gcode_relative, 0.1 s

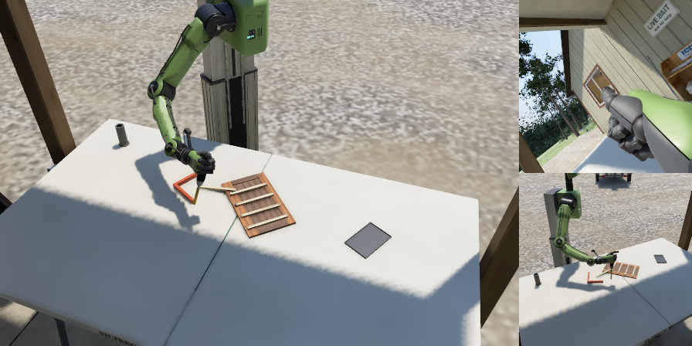R 523 -393 226, 65 75 -13, 74 -59 33, 0, tips 54 100 78, 23 35 62, 5 31 58, -11 29 56. Base. Camera 1587 -925 1197, -64 41 -65, 55 84 -1

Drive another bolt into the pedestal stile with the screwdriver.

G91 G1 X18.4 Y11.5 Z5.8 A3.6 B-0.9 C-1.8 S0.0
